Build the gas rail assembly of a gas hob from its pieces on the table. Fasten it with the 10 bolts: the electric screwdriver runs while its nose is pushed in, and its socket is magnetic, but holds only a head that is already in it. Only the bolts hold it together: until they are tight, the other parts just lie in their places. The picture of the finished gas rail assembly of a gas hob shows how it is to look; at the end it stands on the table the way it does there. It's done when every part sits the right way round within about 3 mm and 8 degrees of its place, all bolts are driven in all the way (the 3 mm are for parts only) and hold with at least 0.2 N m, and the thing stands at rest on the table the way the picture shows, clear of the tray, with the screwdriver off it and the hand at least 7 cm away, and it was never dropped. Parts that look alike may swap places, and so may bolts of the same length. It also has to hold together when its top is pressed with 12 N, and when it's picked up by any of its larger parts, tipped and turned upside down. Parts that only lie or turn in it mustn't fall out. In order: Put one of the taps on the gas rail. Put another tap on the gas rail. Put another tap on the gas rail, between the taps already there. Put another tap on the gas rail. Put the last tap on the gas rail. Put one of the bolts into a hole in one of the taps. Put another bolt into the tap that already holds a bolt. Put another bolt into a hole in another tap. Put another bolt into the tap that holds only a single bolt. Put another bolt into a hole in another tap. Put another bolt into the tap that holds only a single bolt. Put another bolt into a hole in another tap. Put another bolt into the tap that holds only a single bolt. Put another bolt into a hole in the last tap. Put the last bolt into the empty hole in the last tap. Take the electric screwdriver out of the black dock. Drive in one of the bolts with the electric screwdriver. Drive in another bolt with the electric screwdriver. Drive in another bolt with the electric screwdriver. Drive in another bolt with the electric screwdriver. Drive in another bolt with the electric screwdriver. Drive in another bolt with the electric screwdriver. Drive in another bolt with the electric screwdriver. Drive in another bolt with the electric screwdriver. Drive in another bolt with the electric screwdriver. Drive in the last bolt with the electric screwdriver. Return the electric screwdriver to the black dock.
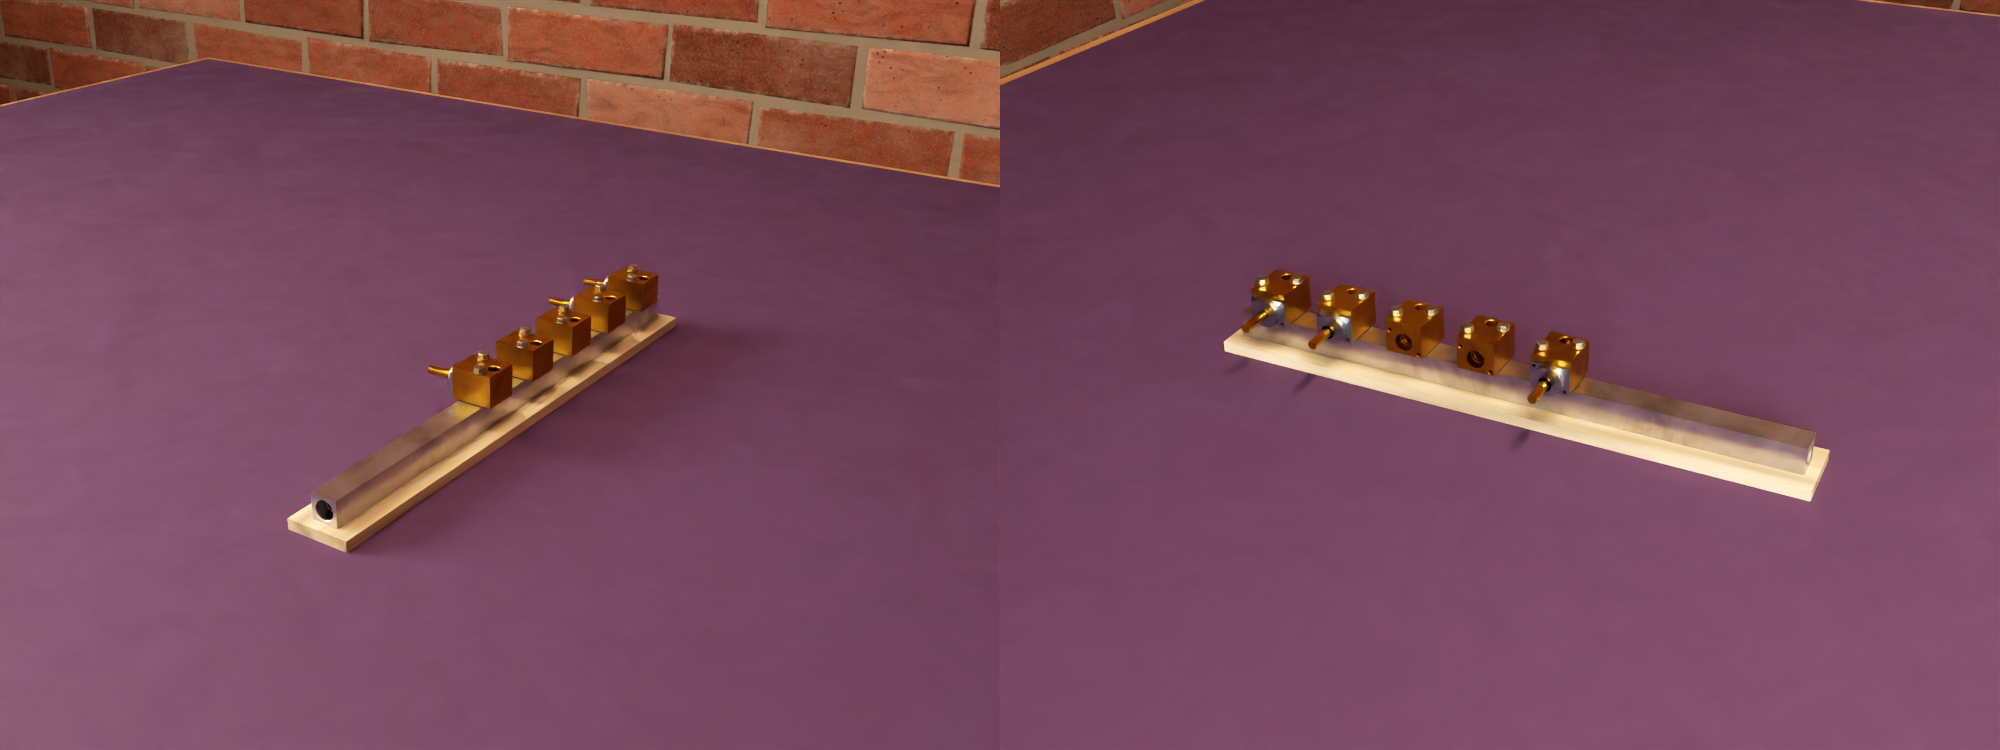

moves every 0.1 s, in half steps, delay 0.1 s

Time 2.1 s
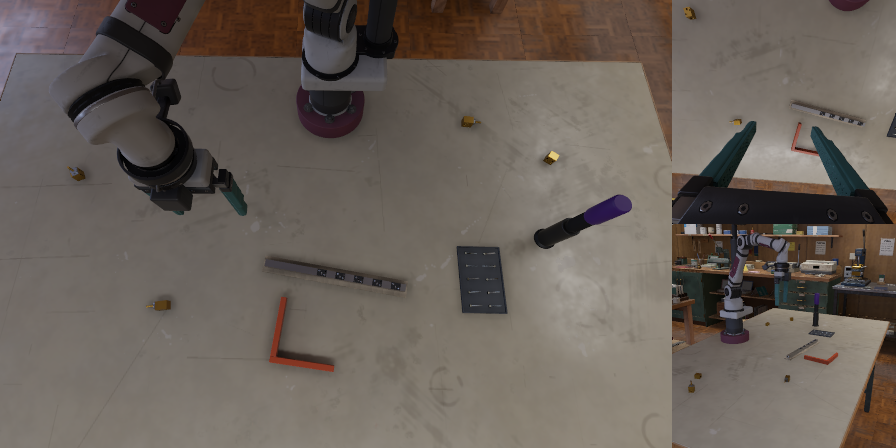C572 R456620298499600500600501499080

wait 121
R496502501
R488506504
R474514513498504501500
R455524521498508501500
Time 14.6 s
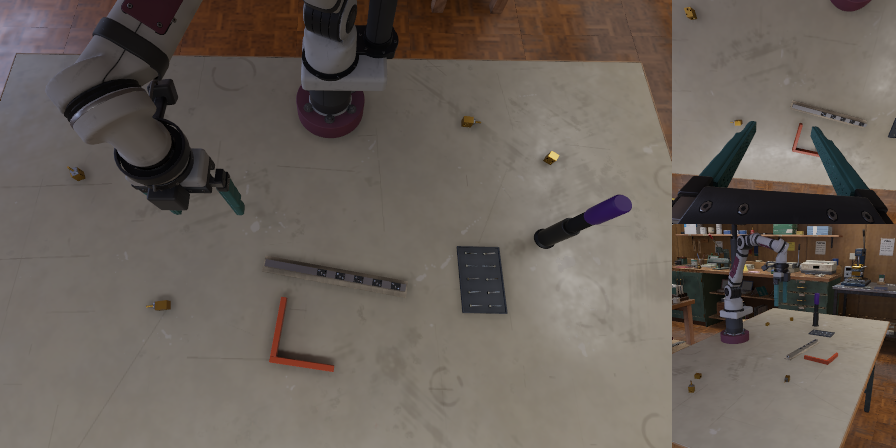C572 R454621298499600500600501499080

R436534529495516504500
R421542536492524506500
R413544539491530508500
R412544540491534508500
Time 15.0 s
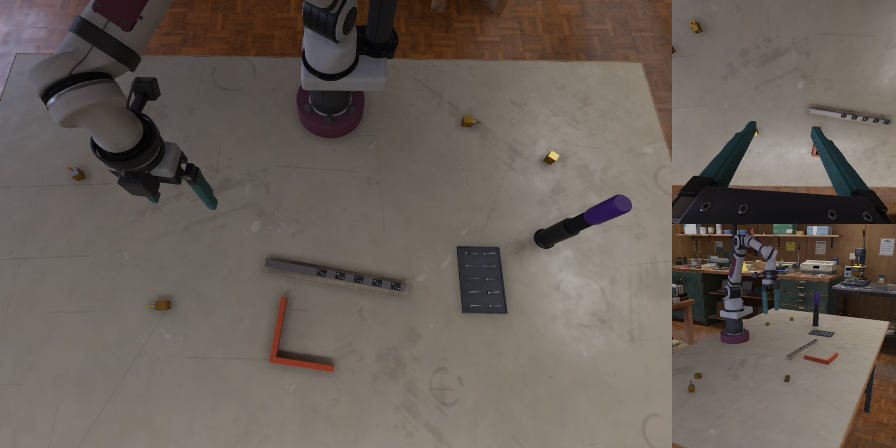C572 R440628305497600496599503485080

R412546540490536510500
R410548542490534510500
R410546539490534510500
R410546539490534510500
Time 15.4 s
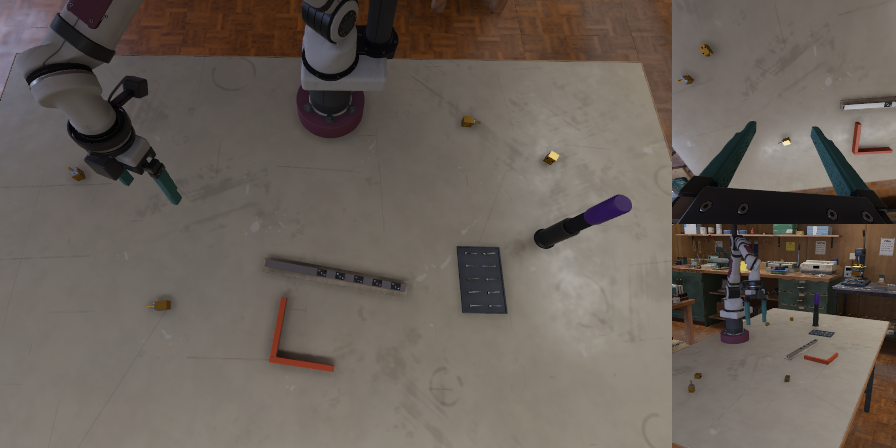C572 R421639314490599490592506460080

R410546539490534510500
R410546539490536510500
R412544537490536510500
R413544539490534510500
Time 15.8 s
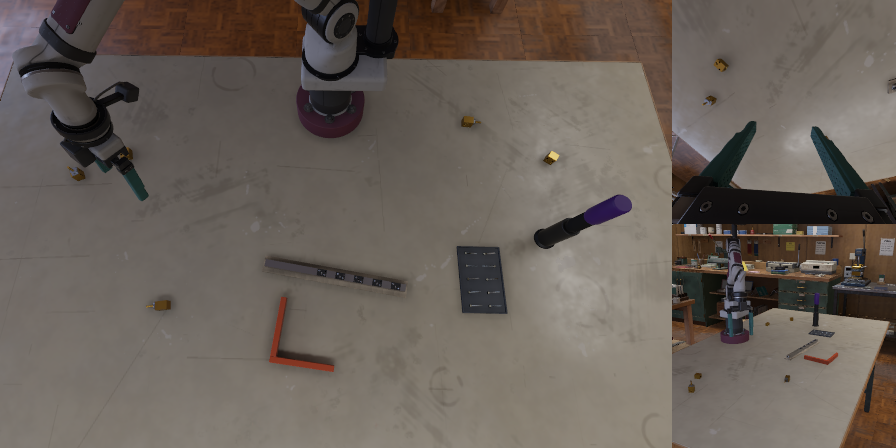C572 R402649322481597487578507438080

R412546540489534512500
R412544540489534512500
R412544540489534509500
R410546539489536509500
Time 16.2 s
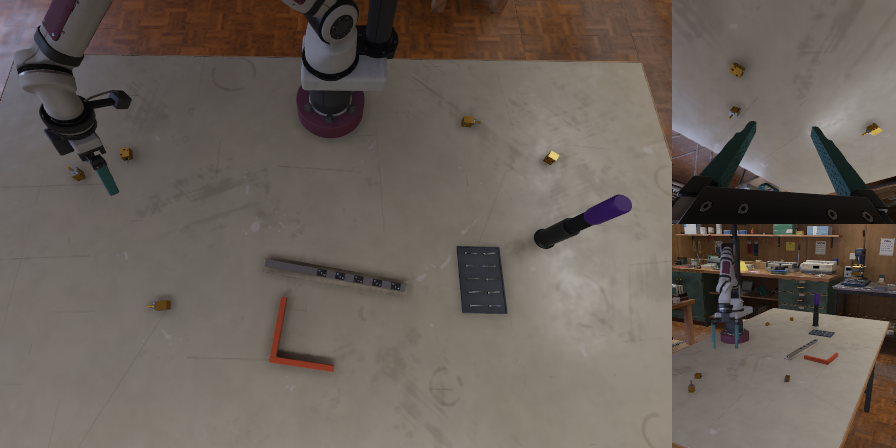C572 R383658330472595485560506420080

R410548539490536510500
R413546539490534510500
R415544538492528509500
R421540533493522508500
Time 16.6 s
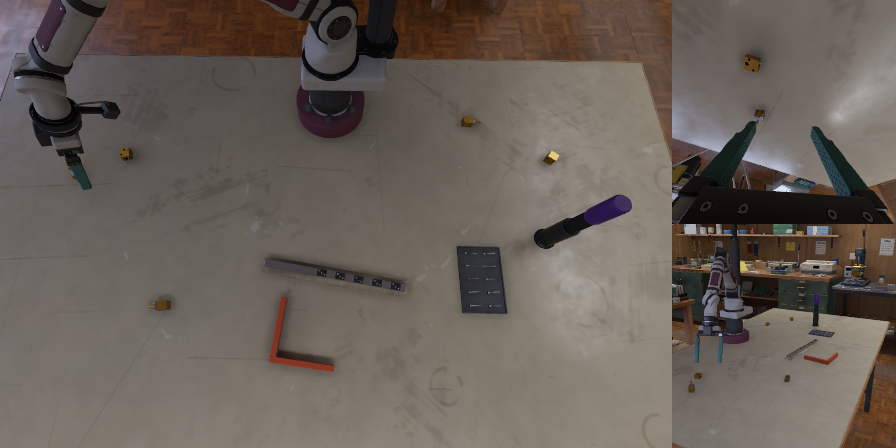C572 R364668338464592487538502408080

R436534529495514507500
R452524520498508504500
R470514511
R485506504
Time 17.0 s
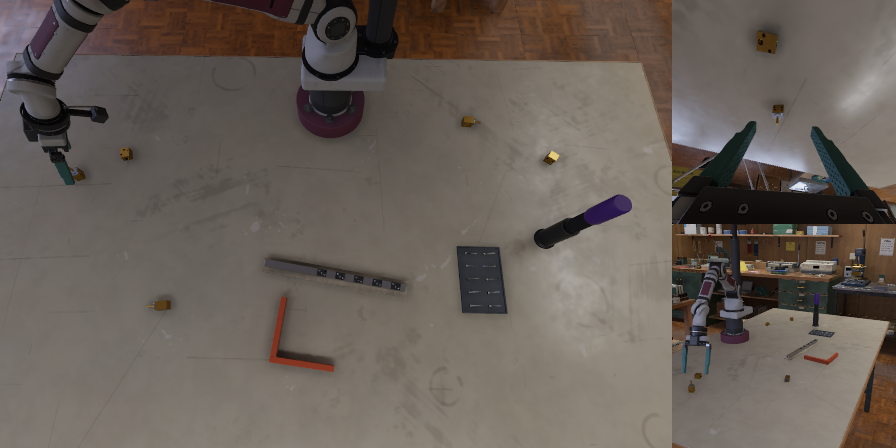C572 R352675344461591488530500405080

R494502502500500503500
hold
hold
hold
hold
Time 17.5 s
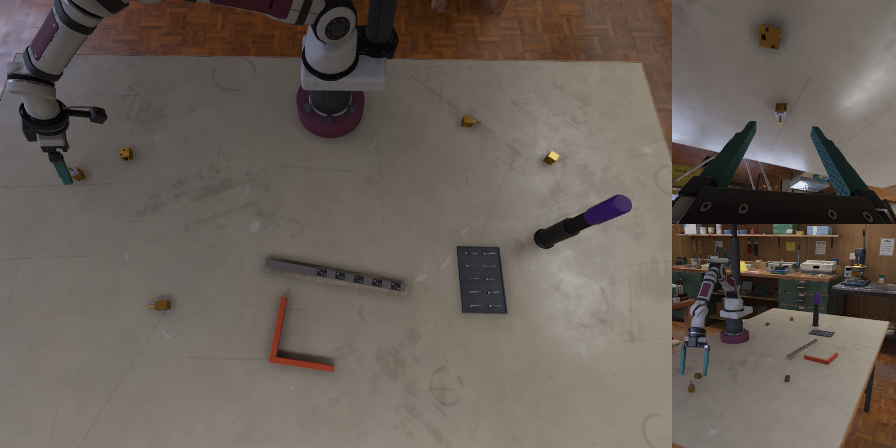C572 R351676344460591488530500405080

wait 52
R500498500500500500460
R500494500500500500460
R498488501500500500460
R496474501500498500470
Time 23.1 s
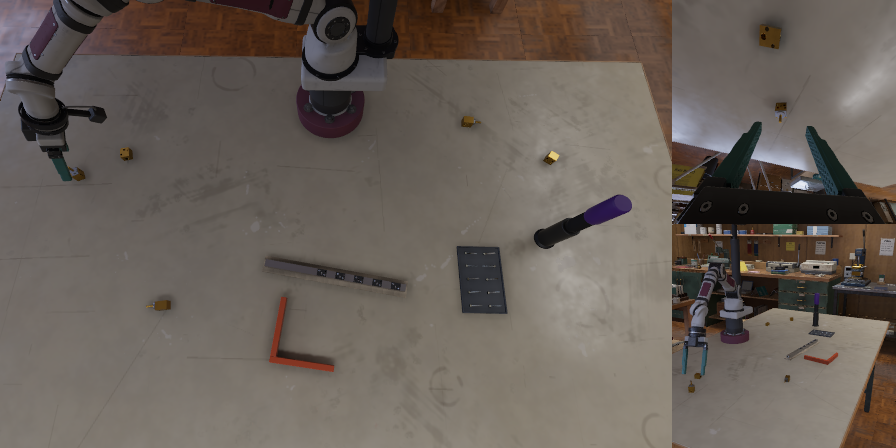C572 R351675344460591488530500405057

R491478502500494500500
R484520503500486500500
R480558501500480500500
R484562500500482500500
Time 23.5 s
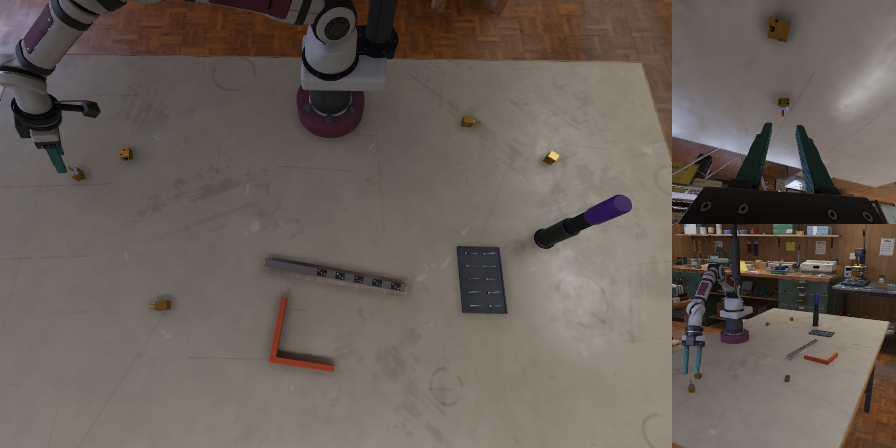C572 R349676345461591485536500407034

R492550499498488501500
R497530500
R500514500
R500506500
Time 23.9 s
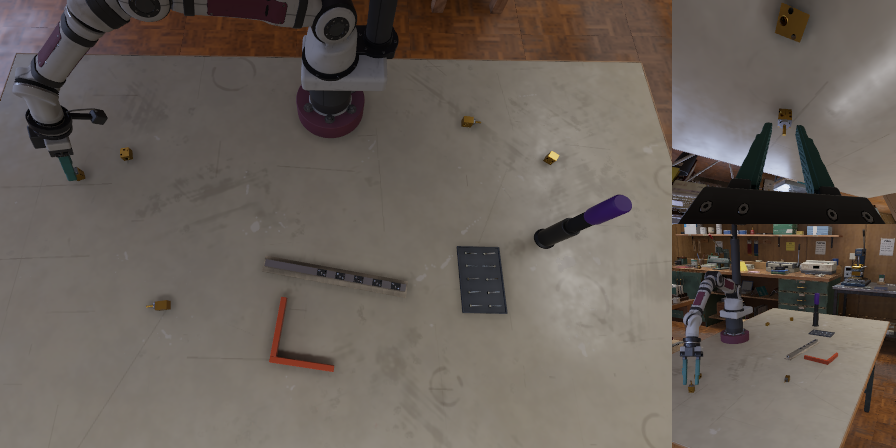C572 R347684345462591482543500410034

hold
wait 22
R500506500
R500514500
R500518500
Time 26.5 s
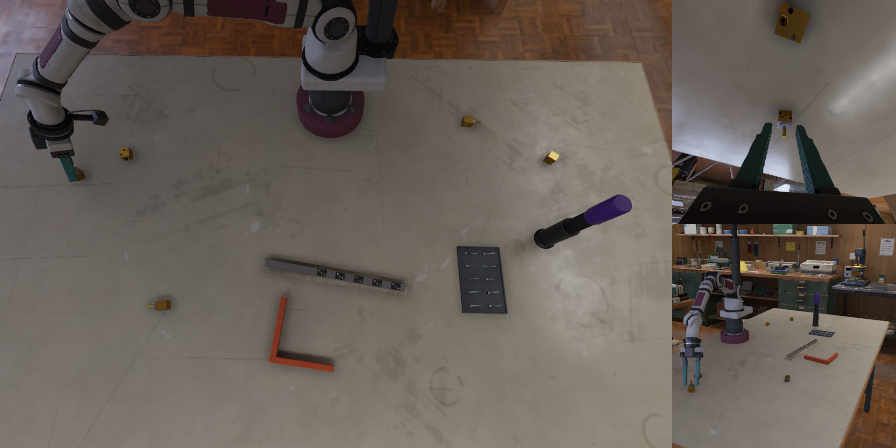C572 R347685345462591482543500410034

R500520500
R500518500
R500512500
hold
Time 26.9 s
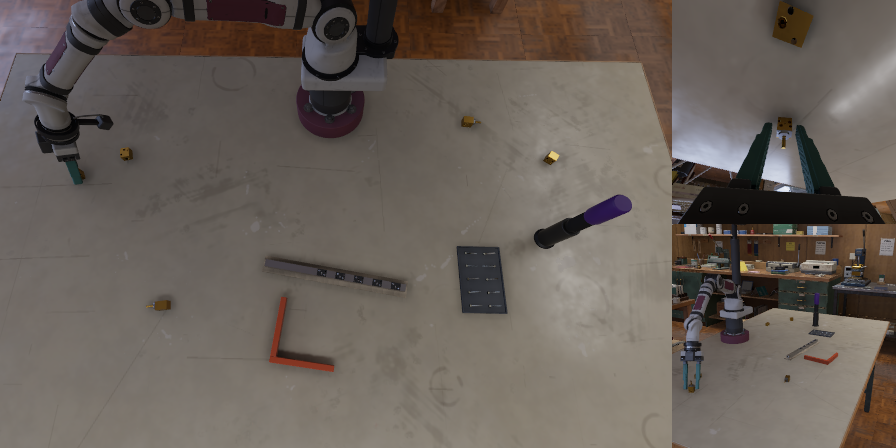C572 R347689345462591482543500410034

R500502500
R500500500501500502466
hold
R500500500500500500500
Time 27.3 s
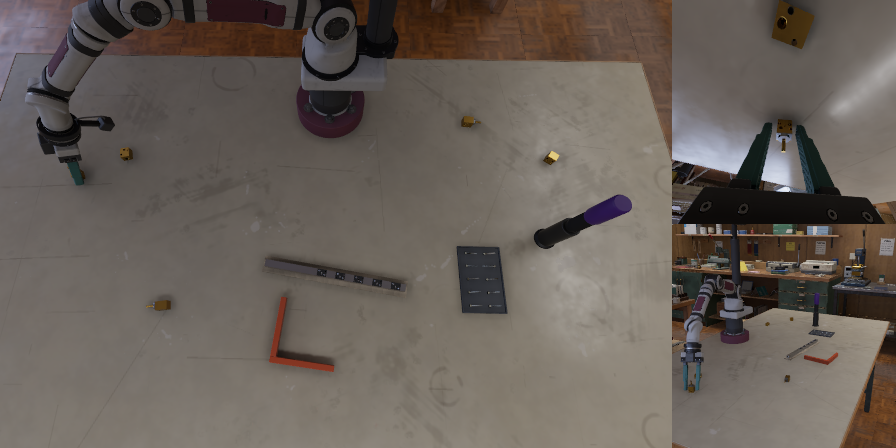C572 R347690345462590482543500410034

hold
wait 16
R500498500
R500494500
R506484498500498500500
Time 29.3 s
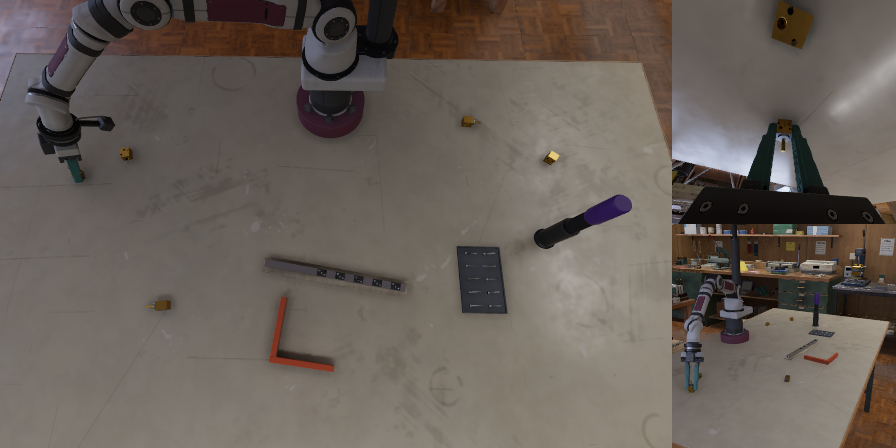C572 R347690345462591482543500410020

R519470495502494499500
R537468491503482497500
R560476488505466496500
R573488485503454495500
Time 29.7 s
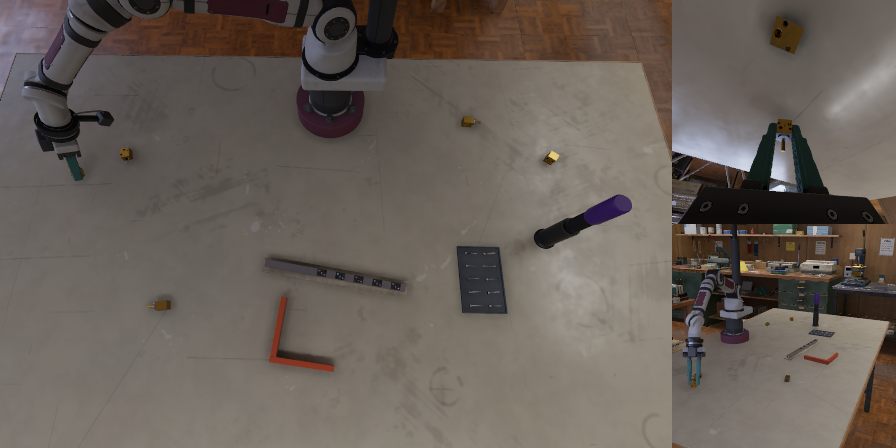C572 R351685344463591481549501413020

R577494487503450495500
R577498487503448495500
R577500484503448495500
R577500484501448494500
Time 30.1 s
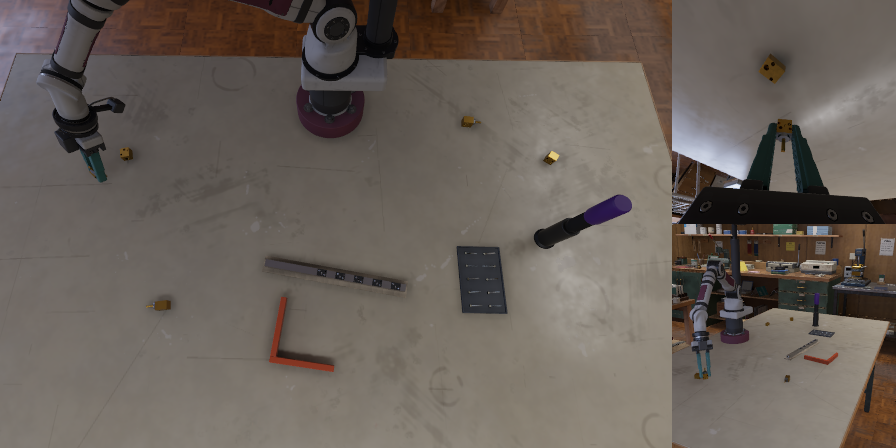C572 R367683341473592472576502435020

R576498485499446496500
R576498485500446497500
R577498484499448498500
R577500484496448498500
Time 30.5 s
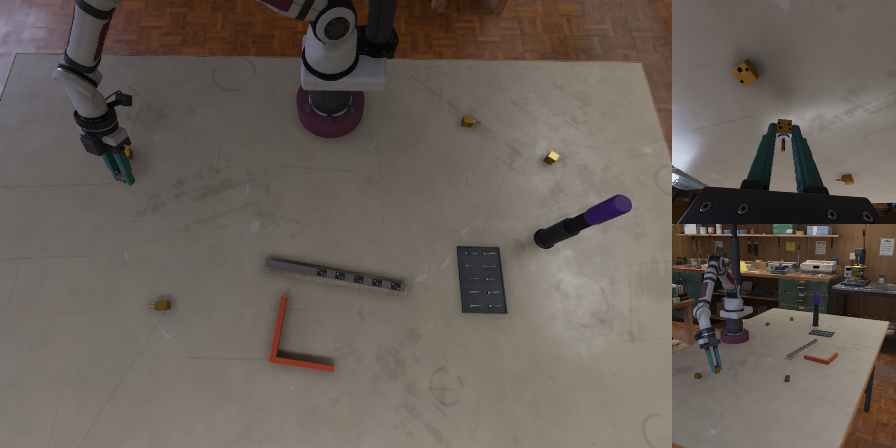C572 R384683338487593465595501468020

R577502484495448497500
R577504484495448497500
R577508484494450499500
R567516487494462499500
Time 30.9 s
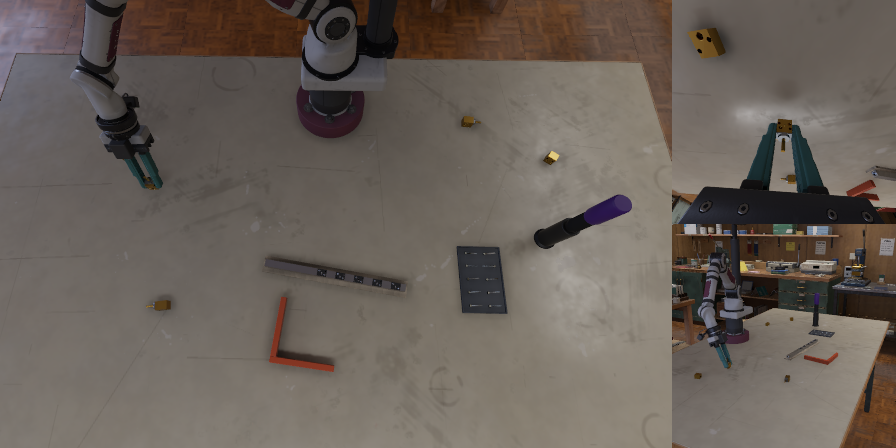C572 R400683335502592460600500505020

R547526491496478498500
R526528494499488498500
R510518497
R503508500
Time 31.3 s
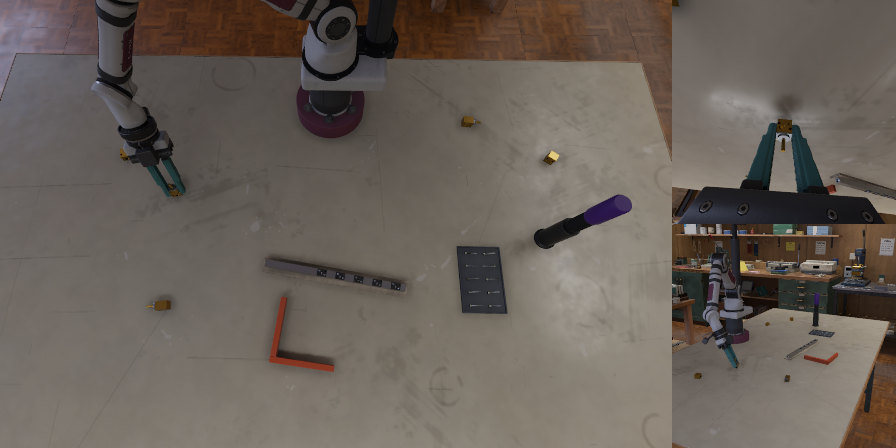C572 R410688333510591459597500525020

hold
hold
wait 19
R500502500
R500504500
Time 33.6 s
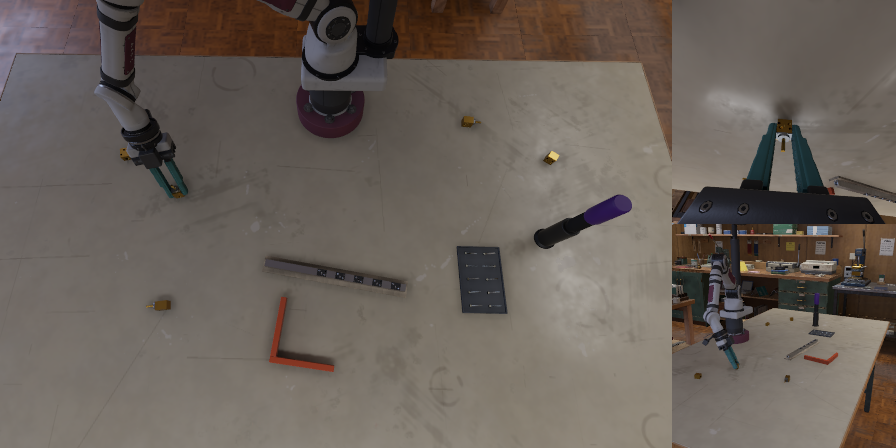C572 R411689333510591459597500525020

R500504500
R500506500
R500506500498500501515
R500502500498500501514
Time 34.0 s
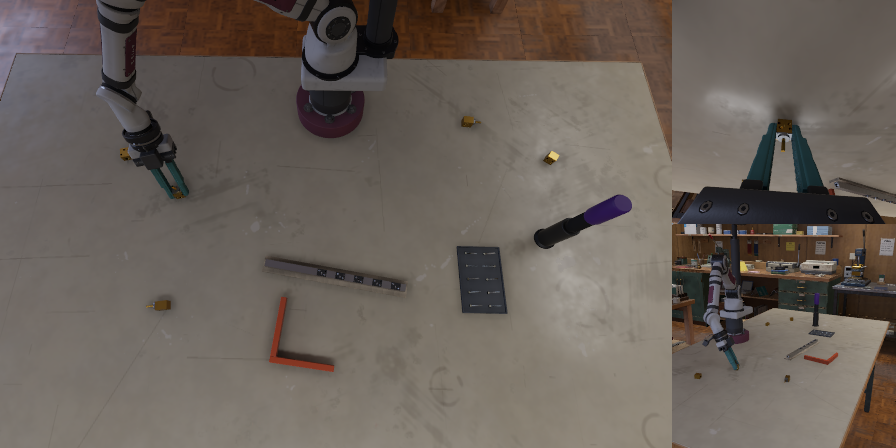C572 R411690333510591459597500525020

hold
hold
hold
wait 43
R500500500504500499500
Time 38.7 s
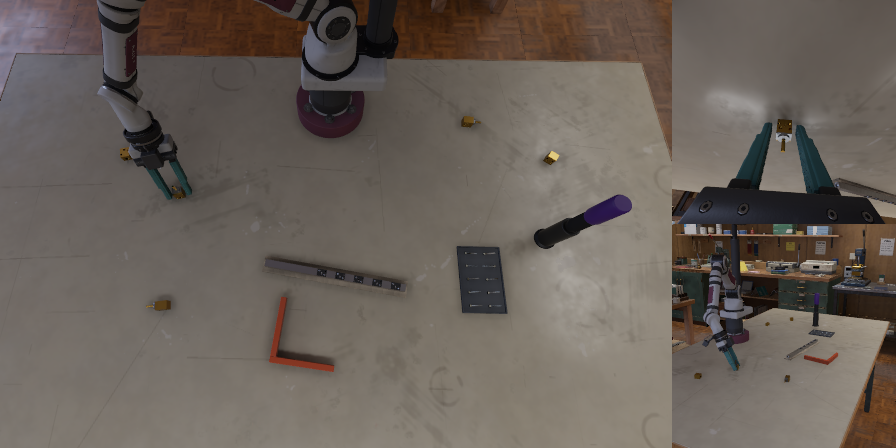C572 R411690333510590459597501525034

R500500500510500502500
R500500500521500506500
R501500502529500507500
R500498500535500508500
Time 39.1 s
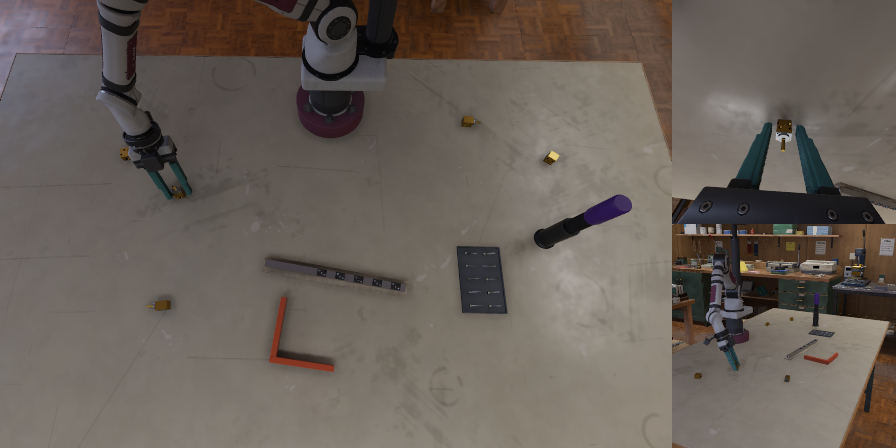C572 R411690333508594466597501525034

R500498500537500511500
R500500500540500511500
R500500500544500510500
R501500502548500512500
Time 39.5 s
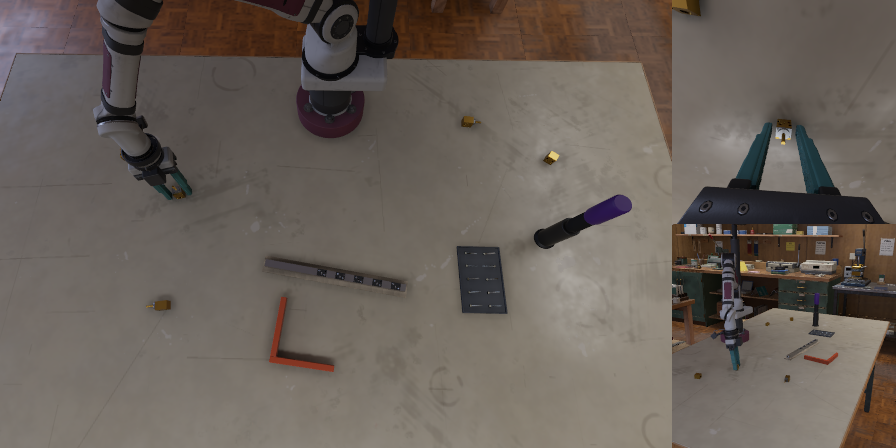C572 R411690333501600492597501525034

R500500503553500514500
R497500503554500516500
R498500501554500516500
R498498501554500516500
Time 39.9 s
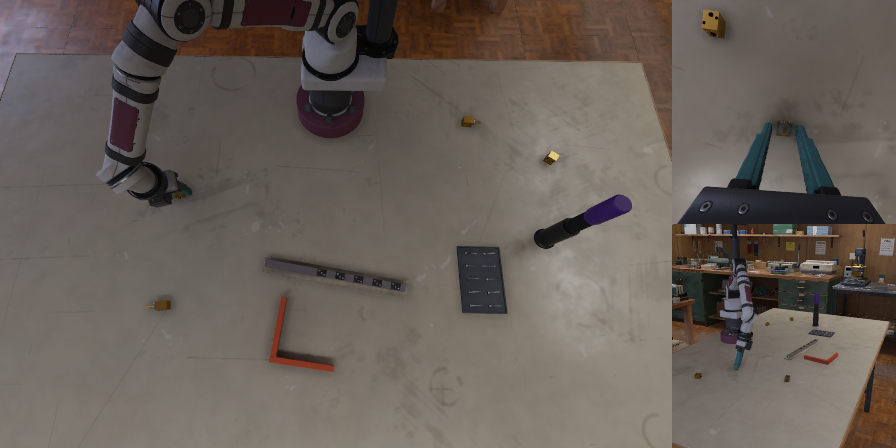C572 R410690333492595529597500526034

R498498501554500513500
R500500503546500512500
R501502502532500508500
R501502502518500503500
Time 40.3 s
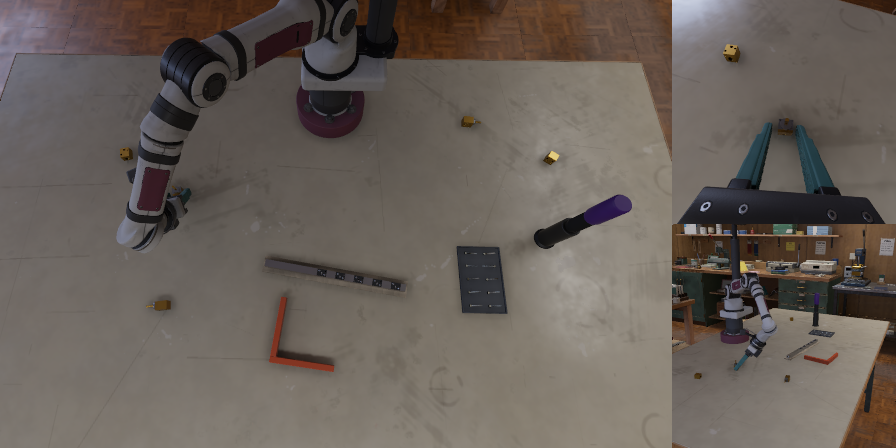C572 R410689334483577562597500525034

hold
R500500500501498502500
hold
hold
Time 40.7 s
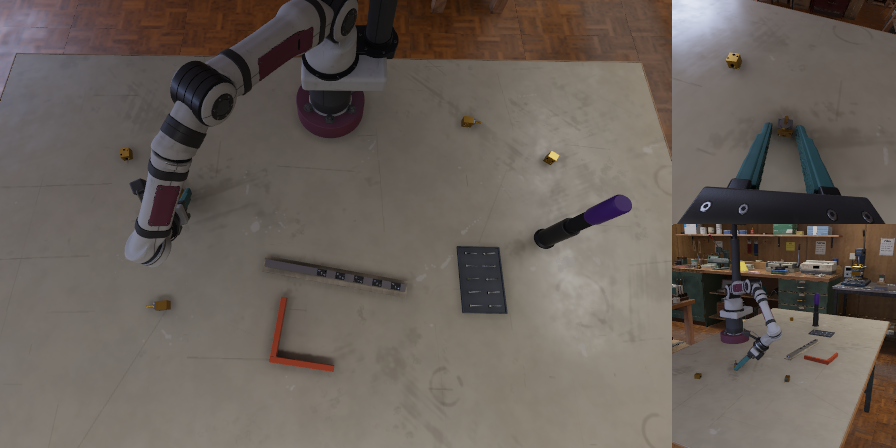C572 R410689334482571568597500526034

hold
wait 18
R500500500500500500466
hold
hold
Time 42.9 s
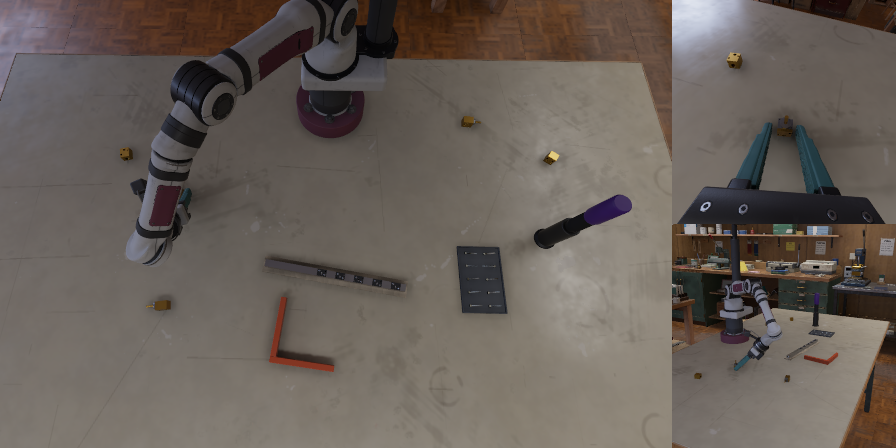C572 R410689334481571568597501526031

hold
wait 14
R500498500
R500494500
R503482497
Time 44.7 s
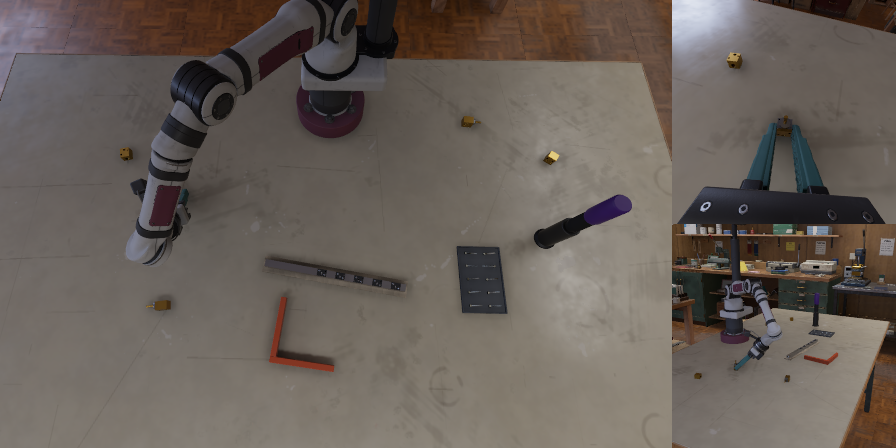C572 R410689334481571568597501526020

R512464496498500501500
R528450487495498507500
R558450474488498517500
R582458465480496523500
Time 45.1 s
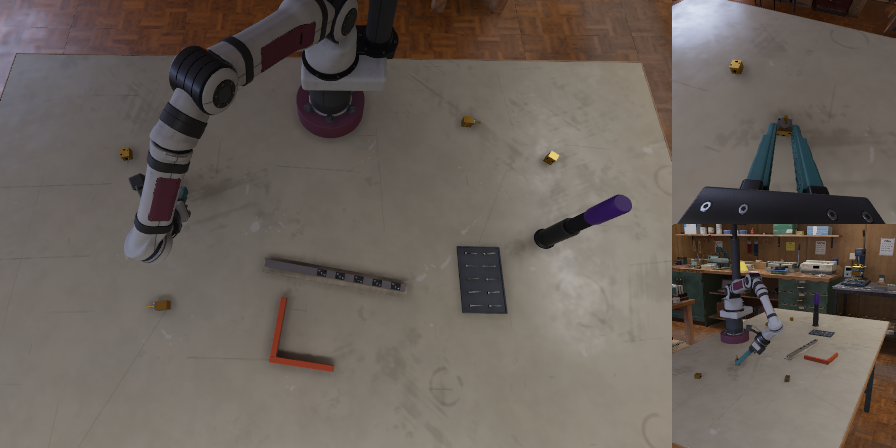C572 R413682332479572566596503527020

R595472462473496527500
R600484458467496529500
R601490457461496529500
R601492457459498523500
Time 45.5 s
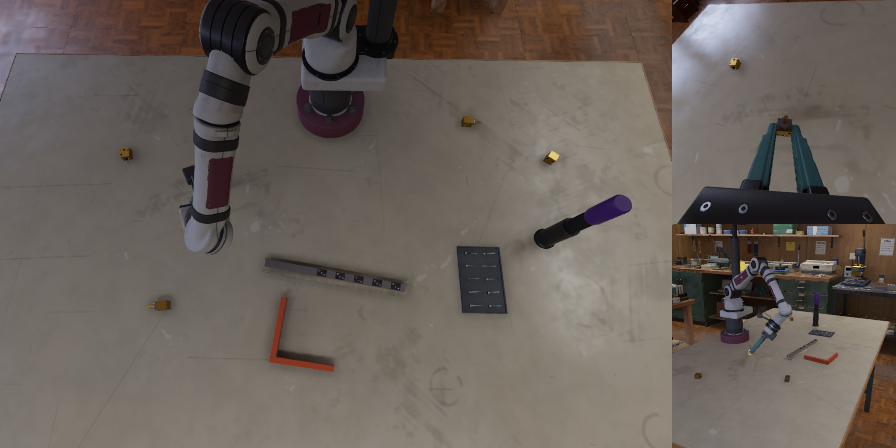C572 R432676324460577550592529528020

R601492457457498517500
R601494457454498514500
R600494455452496510500
R602496454453496505500
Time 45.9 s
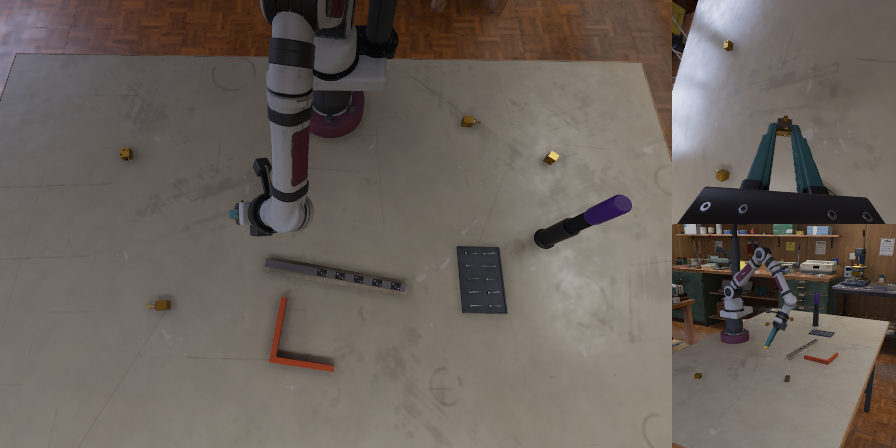C572 R453674314446581523584551517020

R602496454454498501500
R602494454453498496500
R600494455452496492500
R597496455453496486500
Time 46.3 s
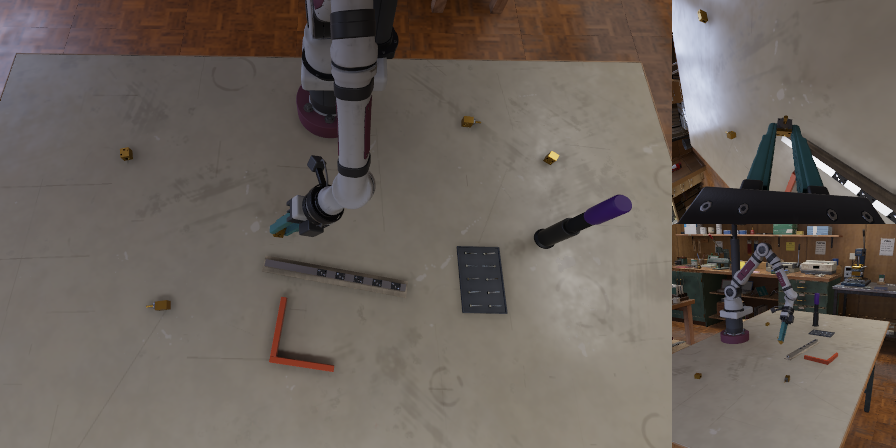C572 R475673304443582493582557500020

R597496455455496482500
R597496455458496480500
R596496456460496479500
R591496457461494475500
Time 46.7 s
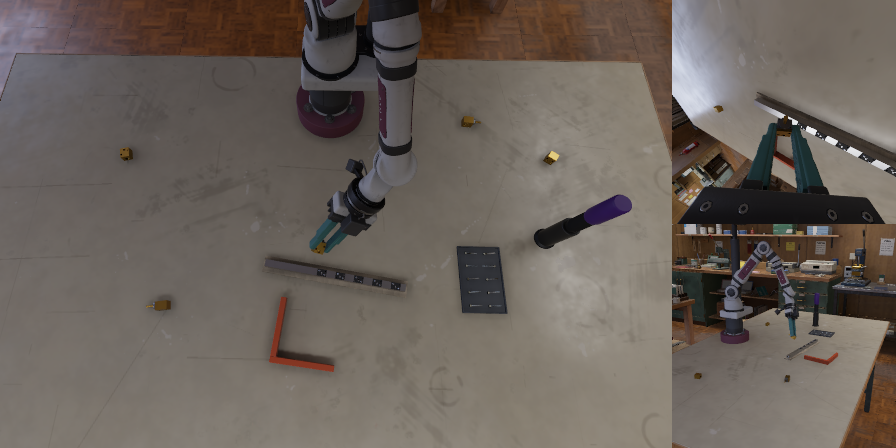C572 R495672295452580464588546485020

R589498457465494472500
R588500460468494470500
R588502460471492467500
R587510461475492469500
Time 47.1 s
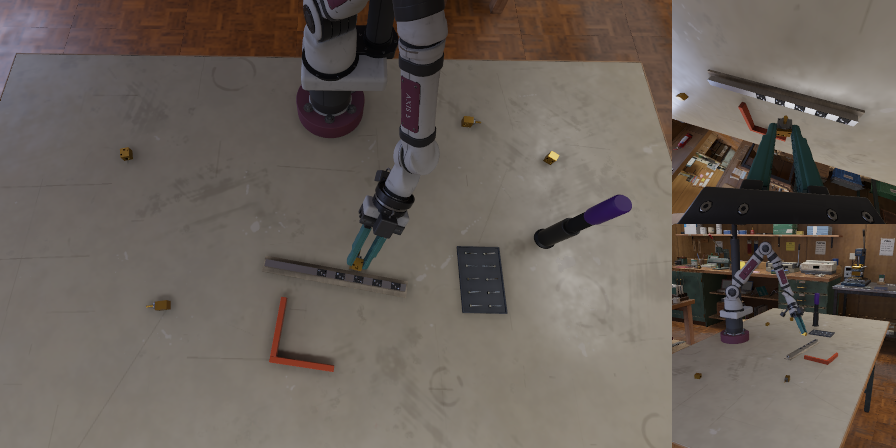C572 R514671286468575443595524479020

R584524463481494474500
R570536469486494480500
R546544481493496488500
R522540490
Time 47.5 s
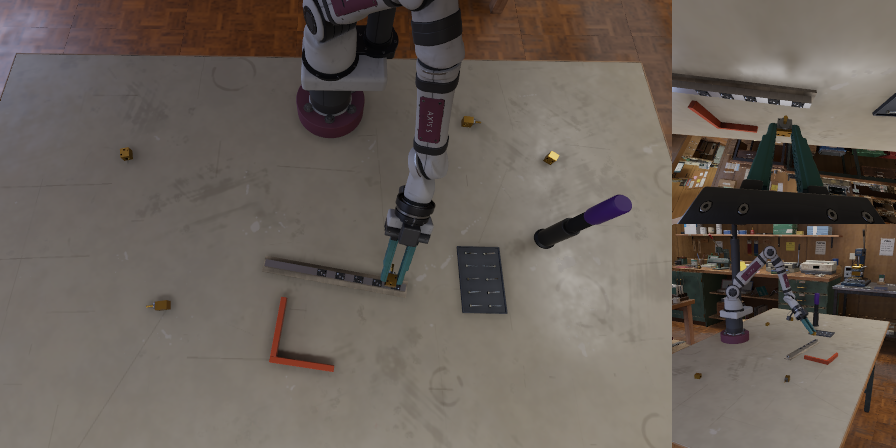C572 R531676278484571431598503481020

R509526495
R502512499
hold
hold
